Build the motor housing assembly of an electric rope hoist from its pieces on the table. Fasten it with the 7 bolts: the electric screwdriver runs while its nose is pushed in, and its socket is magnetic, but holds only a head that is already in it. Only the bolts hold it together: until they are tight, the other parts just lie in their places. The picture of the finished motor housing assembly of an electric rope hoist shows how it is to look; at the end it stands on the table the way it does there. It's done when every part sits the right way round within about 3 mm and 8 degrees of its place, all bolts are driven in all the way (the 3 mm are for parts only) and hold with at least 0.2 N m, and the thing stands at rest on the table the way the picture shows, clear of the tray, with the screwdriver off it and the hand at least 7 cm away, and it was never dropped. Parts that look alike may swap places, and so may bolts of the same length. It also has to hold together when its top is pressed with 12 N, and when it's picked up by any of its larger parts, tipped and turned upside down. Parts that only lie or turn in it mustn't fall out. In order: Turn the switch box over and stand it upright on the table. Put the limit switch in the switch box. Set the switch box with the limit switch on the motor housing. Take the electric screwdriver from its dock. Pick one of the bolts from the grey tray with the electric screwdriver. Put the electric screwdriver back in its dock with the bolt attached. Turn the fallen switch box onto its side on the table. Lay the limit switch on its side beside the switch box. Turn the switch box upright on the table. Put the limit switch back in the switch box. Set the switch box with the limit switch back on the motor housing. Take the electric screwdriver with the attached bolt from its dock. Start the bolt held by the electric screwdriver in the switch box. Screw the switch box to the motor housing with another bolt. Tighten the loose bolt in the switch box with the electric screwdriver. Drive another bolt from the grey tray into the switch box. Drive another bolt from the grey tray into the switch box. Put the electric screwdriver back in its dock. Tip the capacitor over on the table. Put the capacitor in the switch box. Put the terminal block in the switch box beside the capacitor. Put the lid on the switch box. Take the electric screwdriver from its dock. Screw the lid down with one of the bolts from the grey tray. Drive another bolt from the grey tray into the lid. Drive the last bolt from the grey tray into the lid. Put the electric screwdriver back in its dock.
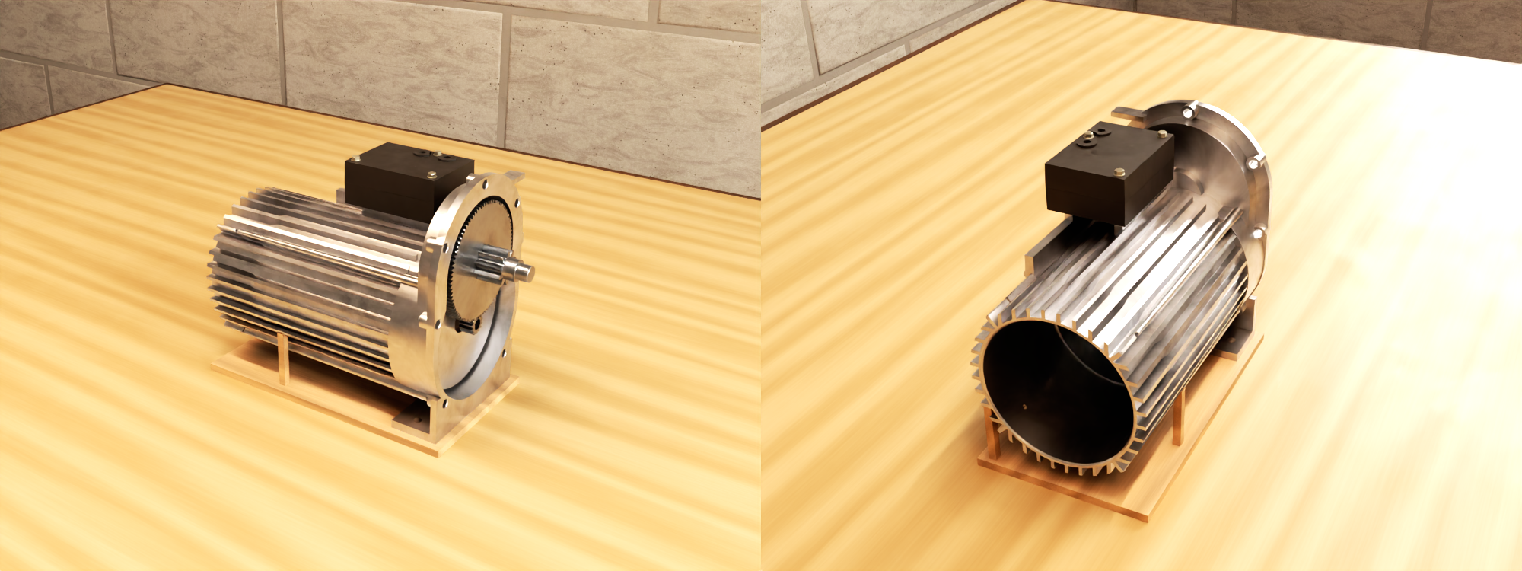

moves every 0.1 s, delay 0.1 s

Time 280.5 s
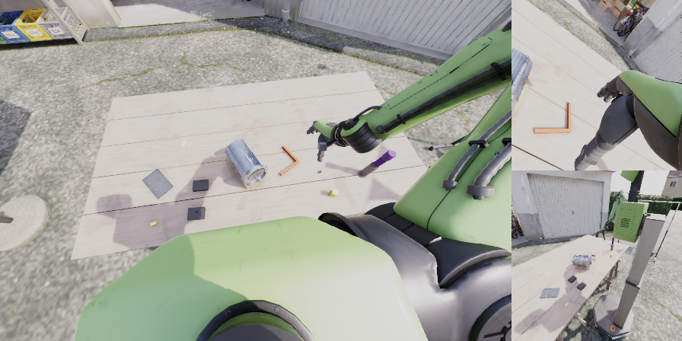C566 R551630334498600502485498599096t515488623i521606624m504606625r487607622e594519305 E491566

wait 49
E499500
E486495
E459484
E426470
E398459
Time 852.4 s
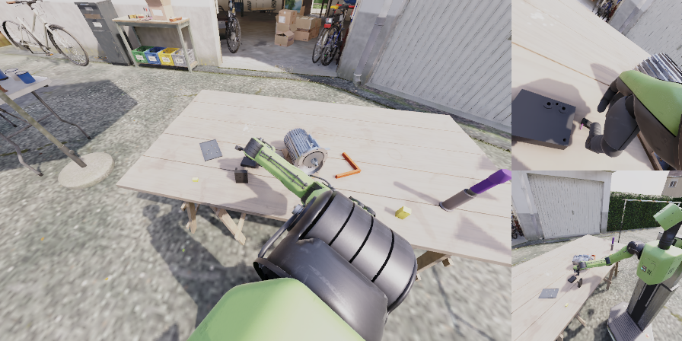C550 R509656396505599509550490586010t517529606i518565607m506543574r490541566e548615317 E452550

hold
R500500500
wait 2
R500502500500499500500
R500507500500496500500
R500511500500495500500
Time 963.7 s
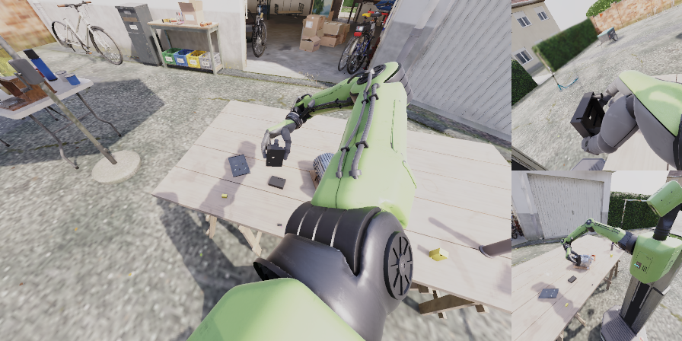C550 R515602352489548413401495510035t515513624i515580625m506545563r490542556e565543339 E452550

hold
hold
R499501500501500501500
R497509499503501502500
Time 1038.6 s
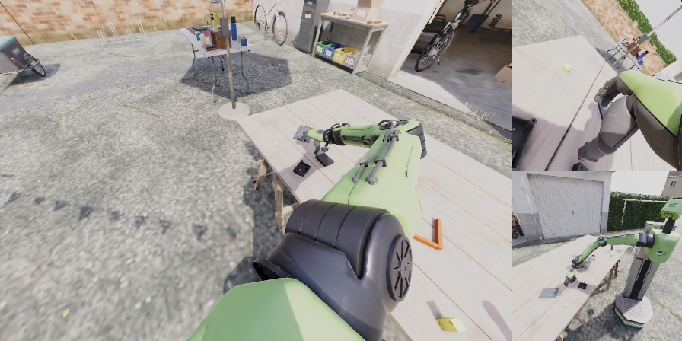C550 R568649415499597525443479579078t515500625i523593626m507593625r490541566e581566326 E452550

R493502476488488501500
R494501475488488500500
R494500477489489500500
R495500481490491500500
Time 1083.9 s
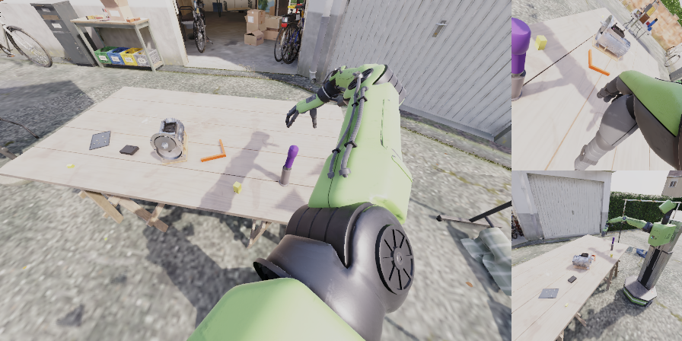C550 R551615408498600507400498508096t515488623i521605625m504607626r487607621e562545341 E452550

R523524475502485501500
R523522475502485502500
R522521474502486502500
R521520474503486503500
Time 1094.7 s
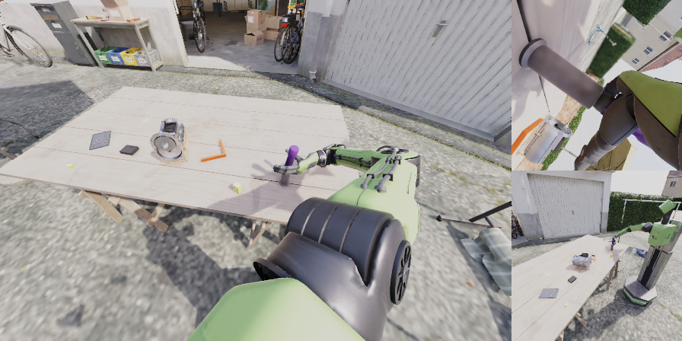C550 R527634376412507548453509412096t515488623i521605625m504607626r487607621e584581318 E452550

R490501507500503500500
R493501505500503499500
R496500504
R499500502500501500500
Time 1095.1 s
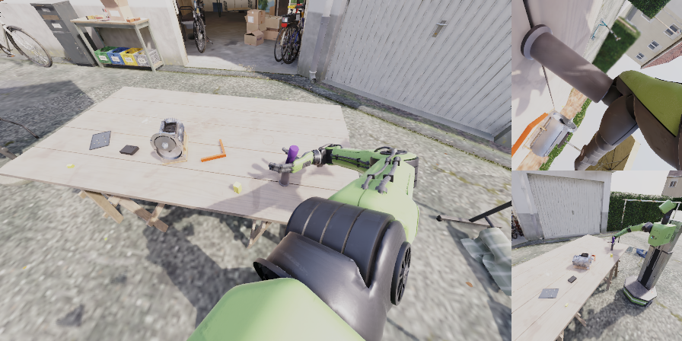C550 R524635379415507552449510414096t515488623i521605625m504607626r487607621e584582318 E452550

hold
hold
hold
hold
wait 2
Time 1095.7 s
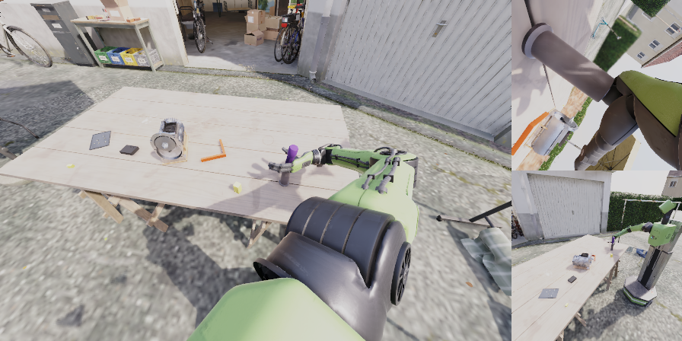C550 R523635379415507552449510415096t515488623i521605625m504607626r487607621e584582318 E452550

Rm500497500
Ri498501499m499476497r500487502
Ri496501499m500449480r500458494
Ri495502499m502448461r502438467
Rm502468459r503452450
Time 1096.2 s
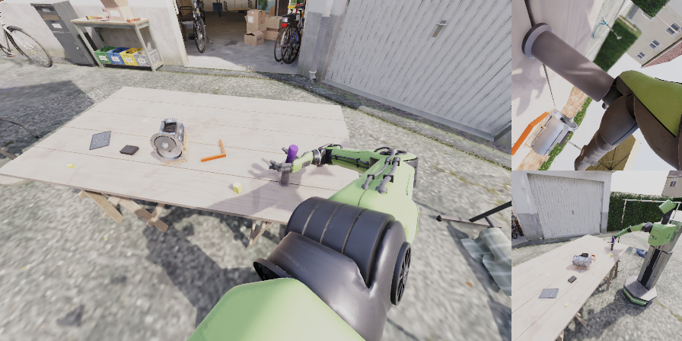C550 R523635379415507552449510415086t515488623i519602625m504576620r487587622e584582318 E452550

Rm502488475r502480458
Rr501498477
Rm500499497r500501490
Rm500499496
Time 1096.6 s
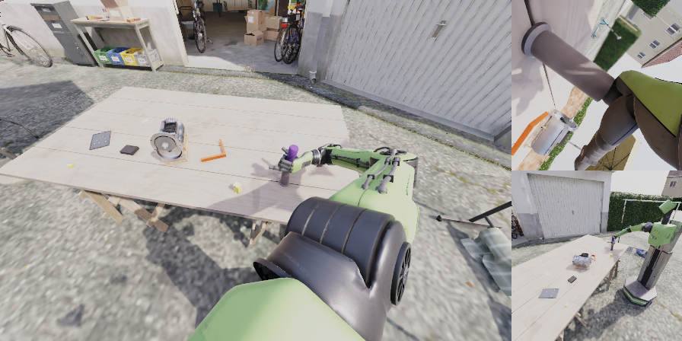C550 R523635379415507552448510415072t515488623i515606624m506543580r490539572e584582318 E452550

Rt500504501i500495501m500500494r500502493
Rm500500496r500502495
Rt500506501i500495501m500501497
Rt500506501i500492501
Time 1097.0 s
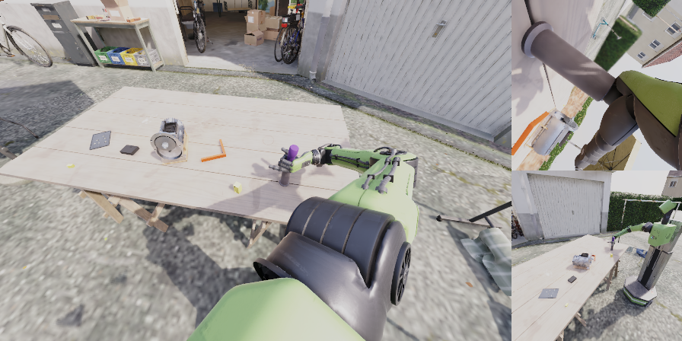C550 R523635380415507552448510415066t515491624i515601625m506543577r490538571e584582318 E452550

Rt500505500
Rt500504500i500495500
Rt500503500i500496500
Rt500504500i500496500
Rt500504500i500496500
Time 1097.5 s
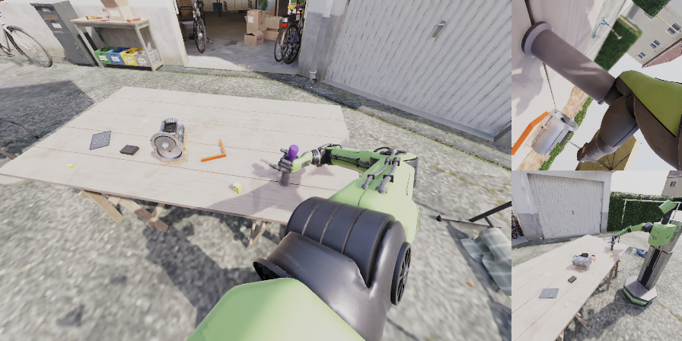C550 R523635380415507552448510415054t515499625i515592626m506543577r490539571e584582318 E452550

Rt500504500i500496500
Rt500504500i500496500
Rt500504500i500496500
Rt500504500i500496500
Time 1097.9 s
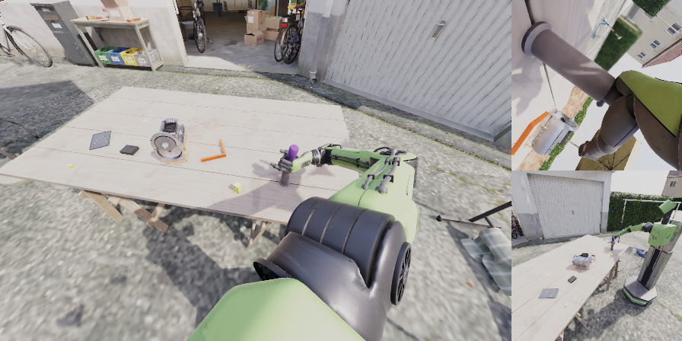C550 R523635380415507552448510415045t515505625i515586626m506543577r490539571e584582318 E452550

Rt500504500i500496500
Ri500496500
Rt500503500i500495500
Rt499503500i499495500
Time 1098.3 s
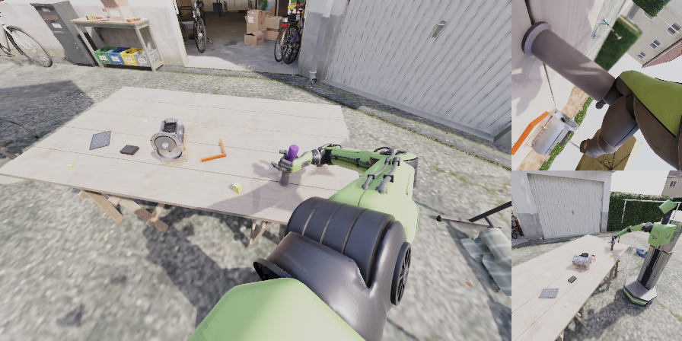C550 R523635380415507552448510415038t516509625i516581626m506543577r490539571e584582318 E452550

Rt500504500i500495500
Rt500504500i500495500
Rt500504500i500500499
Rt500504500i500501500
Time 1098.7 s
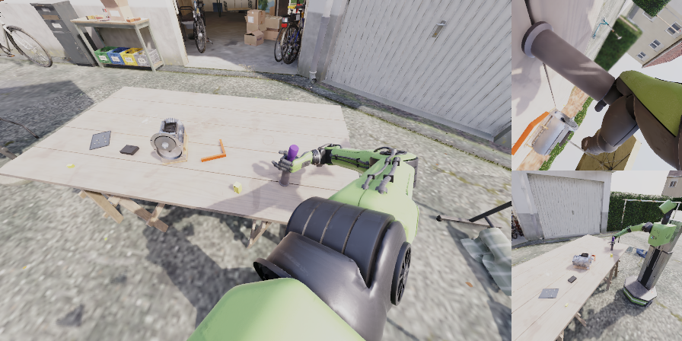C550 R523635380415507552448510415031t515513625i515575626m506543577r490539571e584582318 E452550

Rt500504500
Rt500505500
Rt500505500
Rt500505500
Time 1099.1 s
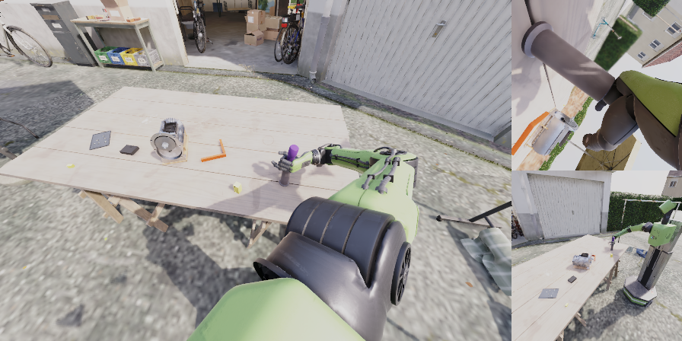C550 R523635380415507552448510415026t515519625i515577626m506543577r490539571e584582318 E452550

Rt500505500
Rt500505500
Rt500505500
Rt500505500
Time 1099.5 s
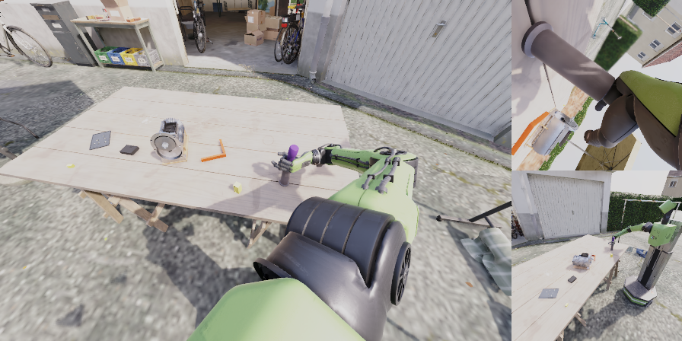C550 R523635380415507552448510415020t515525625i515577626m506543577r490539571e584582318 E452550

Rt500505500
R501499499t500505500
Rt500504500
Rt500504500
